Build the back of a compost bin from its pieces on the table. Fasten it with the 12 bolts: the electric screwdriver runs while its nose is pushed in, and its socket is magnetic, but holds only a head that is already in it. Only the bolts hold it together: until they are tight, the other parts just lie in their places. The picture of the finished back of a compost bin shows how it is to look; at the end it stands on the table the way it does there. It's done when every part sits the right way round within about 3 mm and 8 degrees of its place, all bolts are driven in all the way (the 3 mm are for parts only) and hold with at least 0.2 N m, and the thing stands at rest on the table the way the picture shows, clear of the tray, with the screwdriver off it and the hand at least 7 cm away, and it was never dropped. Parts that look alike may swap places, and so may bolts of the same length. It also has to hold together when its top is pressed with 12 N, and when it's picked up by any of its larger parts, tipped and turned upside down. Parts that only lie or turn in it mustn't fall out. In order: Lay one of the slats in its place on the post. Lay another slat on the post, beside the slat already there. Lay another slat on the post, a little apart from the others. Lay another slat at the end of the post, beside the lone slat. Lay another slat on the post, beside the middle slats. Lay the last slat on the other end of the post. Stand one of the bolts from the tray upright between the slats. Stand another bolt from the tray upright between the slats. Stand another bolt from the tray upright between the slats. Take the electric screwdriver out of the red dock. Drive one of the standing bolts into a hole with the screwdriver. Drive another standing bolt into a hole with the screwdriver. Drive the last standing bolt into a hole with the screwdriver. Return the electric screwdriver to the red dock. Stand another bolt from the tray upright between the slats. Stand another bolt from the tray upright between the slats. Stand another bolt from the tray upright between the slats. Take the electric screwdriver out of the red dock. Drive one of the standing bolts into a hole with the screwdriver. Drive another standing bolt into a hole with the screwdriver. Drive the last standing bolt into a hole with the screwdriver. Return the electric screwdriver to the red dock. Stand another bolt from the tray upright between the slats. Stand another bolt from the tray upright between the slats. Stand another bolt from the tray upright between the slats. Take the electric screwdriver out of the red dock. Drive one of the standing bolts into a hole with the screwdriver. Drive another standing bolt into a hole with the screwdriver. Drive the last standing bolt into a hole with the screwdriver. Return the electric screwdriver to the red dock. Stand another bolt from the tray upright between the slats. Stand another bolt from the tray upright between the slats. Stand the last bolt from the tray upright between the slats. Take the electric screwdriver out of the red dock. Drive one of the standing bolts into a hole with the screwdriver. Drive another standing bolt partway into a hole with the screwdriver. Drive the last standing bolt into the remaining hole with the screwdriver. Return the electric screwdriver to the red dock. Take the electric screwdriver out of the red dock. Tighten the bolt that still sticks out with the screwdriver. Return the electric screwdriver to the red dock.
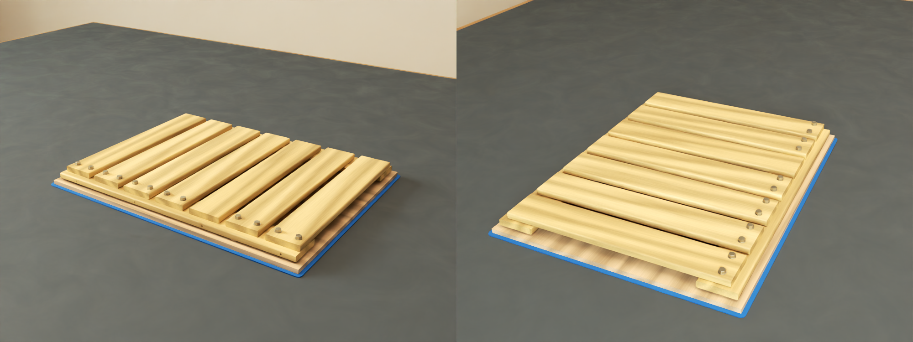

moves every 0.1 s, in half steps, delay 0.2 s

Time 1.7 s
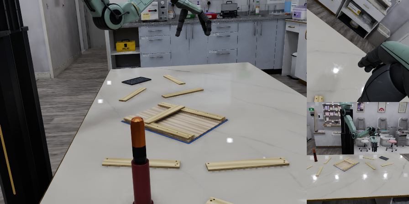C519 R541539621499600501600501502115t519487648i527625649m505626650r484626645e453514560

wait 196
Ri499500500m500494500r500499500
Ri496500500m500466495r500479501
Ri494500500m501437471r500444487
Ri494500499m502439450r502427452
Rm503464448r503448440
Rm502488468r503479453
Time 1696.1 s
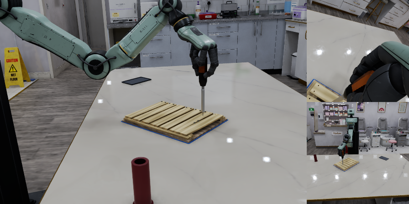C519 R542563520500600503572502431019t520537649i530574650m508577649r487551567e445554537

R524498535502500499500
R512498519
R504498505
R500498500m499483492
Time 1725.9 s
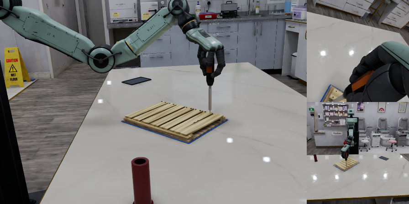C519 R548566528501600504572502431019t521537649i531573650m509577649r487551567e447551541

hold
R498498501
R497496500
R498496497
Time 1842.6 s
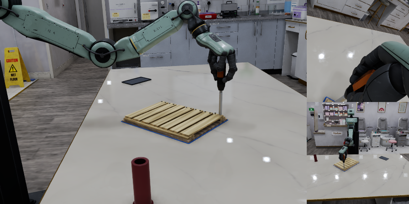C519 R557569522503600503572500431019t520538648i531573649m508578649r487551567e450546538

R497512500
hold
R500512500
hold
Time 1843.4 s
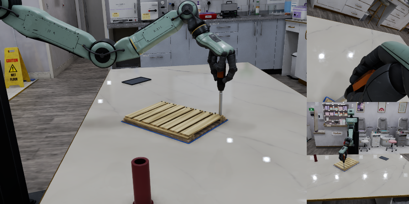C519 R557569522503600503572500431019t520538648i531573649m508578649r487551567e450546538

hold
R500512500
hold
hold
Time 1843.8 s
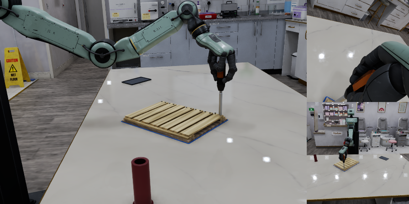C519 R556570522503600503572500431019t520538648i531573649m508578649r487551567e450546538

hold
hold
R500512500
hold
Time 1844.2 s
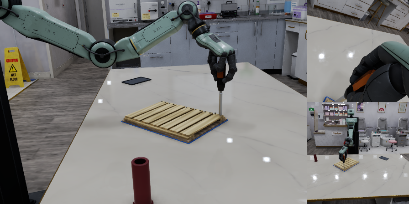C519 R557570522503600503572500431019t520538648i531573649m508578649r487551567e450546538

hold
hold
R498512501
hold
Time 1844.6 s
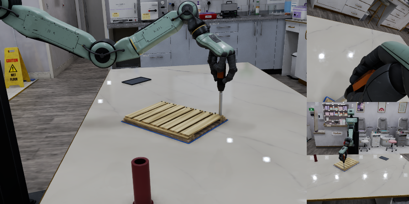C519 R557570522503600503572500431019t520538648i531573649m508578649r487551567e450546538

hold
R500512500
hold
hold
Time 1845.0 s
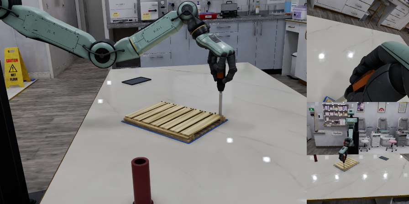C519 R556570522503600503572500431019t520538648i531573649m508578649r487551567e450546538

Rt504538484
hold
R500512500
Rm499481492
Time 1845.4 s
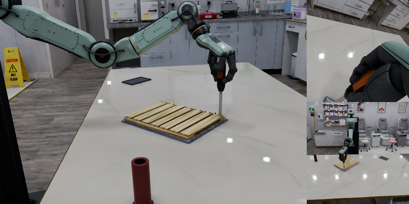C519 R557570522503600503572500431019t520538648i531573649m508578649r487551567e450546538

hold
hold
hold
R498512501
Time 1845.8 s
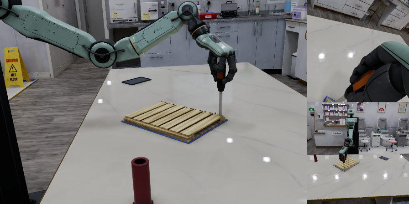C519 R557570522503600503572500431019t520538648i531573649m508578649r487551567e450546538

hold
hold
hold
R500512500
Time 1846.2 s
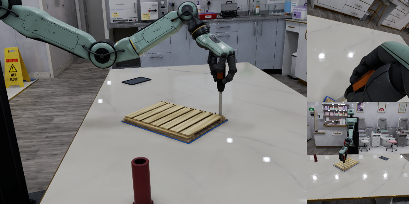C519 R556570522503600503572500431019t520538648i531573649m508578649r487551567e450546538

Rt515538484i497486494m498477490
Rt526537485i498491496m497475489
Rt526536485i499497499m496474489
R499512498i498493497
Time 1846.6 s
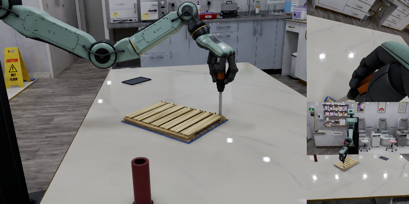C519 R557571523503600503573500431012t505541646i529562646m511582649r487551567e450546538

Rt513535484i498490496m499475489
Rt505535484i497486494m500475489
Rt502534485i497486495
Rt501534485m501477490
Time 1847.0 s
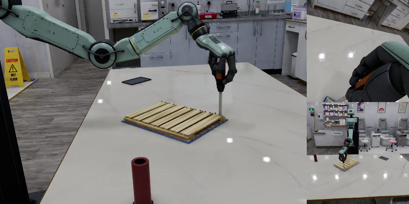C519 R557571522503600503572500431013t526542647i531568648m506578649r487551567e450546538

hold
Rt501535485
Rm500476489
Rt501535484i497488495
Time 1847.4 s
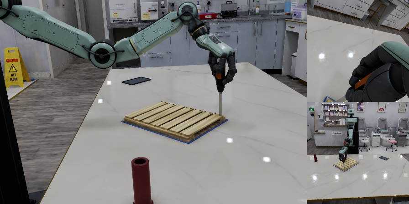C519 R557571522503600503572500431013t524541648i530567648m507579649r487551567e450546538

Rt502536484
Rt502536484
Ri498489496
hold
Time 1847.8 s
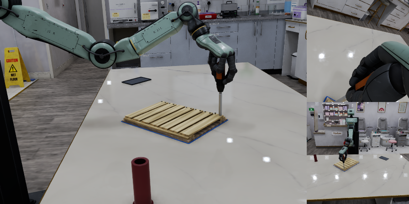C519 R557571522503600503572500430013t522540648i530567648m508579650r487551567e450546538

Ri498490496m498475488
hold
hold
Rt502535484
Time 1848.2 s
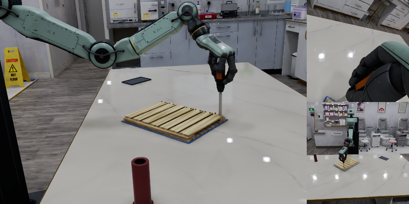C519 R557571522503600503572500430013t522541648i530566648m506579650r487551567e450546538

hold
Rt501535485m502475488
hold
Rt500535485
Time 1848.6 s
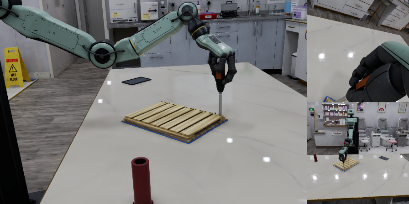C519 R557571522503600503572500431012t522541648i530567648m505579649r487551567e450546538

hold
hold
hold
Rt500535484
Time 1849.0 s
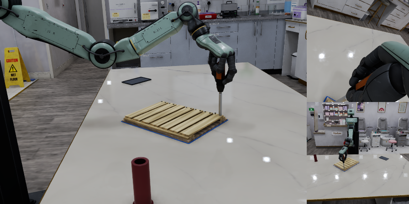C519 R557571522503600503572500431013t522541648i530566648m506579649r487551567e450546538

hold
hold
Rt499535484m501474487
Ri498491496
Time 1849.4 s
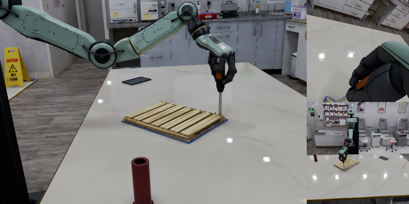C519 R557571522503600503572500431013t522541648i530566648m506579649r487551567e450546538

Ri498491497
Ri498492497
Rt504535485i498494498
R498512501
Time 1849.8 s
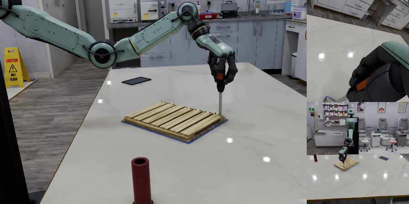C519 R557571522503600503572500430013t517541648i530565647m510581650r487551567e450546538

Rt505535485
hold
Rt506535485m496471486
hold
